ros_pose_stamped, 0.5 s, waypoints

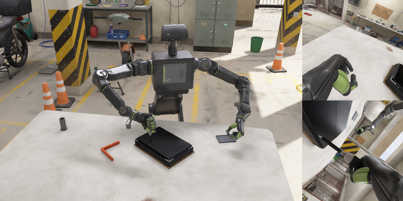R 574 -205 226, 96 25 -11, -26 96 -8, 0, tips 35 63 103, 20 37 69, 6 34 70, -9 31 64, -22 31 60. L 504 266 91, 10 -78 -61, -96 -23 13, 2, tips 18 -35 106, 18 -60 108, 6 -43 74, -10 -40 66, -21 -39 60. Base. Camera 1931 -364 1147, -88 10 -47, 11 99 -1
right_pose: {position: {x: 0.5741, y: -0.2049, z: 0.2265}, orientation: {x: -0.126, y: 0.734, z: 0.058, w: 0.665}}
right_gripper: {position: 0.0000}
right_thumb: {thumb_x: 0.0350, thumb_y: 0.0627, thumb_z: 0.1032}
right_index: {index_x: 0.0198, index_y: 0.0365, index_z: 0.0690}
right_middle: {middle_x: 0.0056, middle_y: 0.0343, middle_z: 0.0696}
right_ring: {ring_x: -0.0093, ring_y: 0.0313, ring_z: 0.0643}
right_little: {little_x: -0.0221, little_y: 0.0314, little_z: 0.0601}
left_pose: {position: {x: 0.5044, y: 0.2664, z: 0.0906}, orientation: {x: 0.722, y: -0.534, z: 0.306, w: 0.317}}
left_gripper: {position: 0.0017}
left_thumb: {thumb_x: 0.0178, thumb_y: -0.0347, thumb_z: 0.1062}
left_index: {index_x: 0.0182, index_y: -0.0596, index_z: 0.1078}
left_middle: {middle_x: 0.0064, middle_y: -0.0431, middle_z: 0.0740}
left_ring: {ring_x: -0.0096, ring_y: -0.0401, ring_z: 0.0661}
left_little: {little_x: -0.0210, little_y: -0.0393, little_z: 0.0597}
base: {forward: 0.0000, left: 0.0000, turn_left: 0.000}

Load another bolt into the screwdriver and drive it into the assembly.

right_pose: {position: {x: 0.5740, y: -0.2045, z: 0.2267}, orientation: {x: -0.126, y: 0.735, z: 0.058, w: 0.663}}
right_thumb: {thumb_x: 0.0347, thumb_y: 0.0650, thumb_z: 0.1019}
right_index: {index_x: 0.0192, index_y: 0.0446, index_z: 0.0580}
right_middle: {middle_x: 0.0051, middle_y: 0.0462, middle_z: 0.0589}
right_ring: {ring_x: -0.0108, ring_y: 0.0423, ring_z: 0.0494}
right_little: {little_x: -0.0209, little_y: 0.0403, little_z: 0.0512}
left_pose: {position: {x: 0.5047, y: 0.2670, z: 0.0902}, orientation: {x: 0.721, y: -0.534, z: 0.306, w: 0.318}}
left_thumb: {thumb_x: 0.0178, thumb_y: -0.0346, thumb_z: 0.1062}
left_index: {index_x: 0.0179, index_y: -0.0601, index_z: 0.1077}
left_middle: {middle_x: 0.0063, middle_y: -0.0435, middle_z: 0.0734}
left_ring: {ring_x: -0.0097, ring_y: -0.0404, ring_z: 0.0654}
left_little: {little_x: -0.0213, little_y: -0.0390, little_z: 0.0590}
base: {forward: 0.0747, left: -0.0125, turn_left: 0.190}
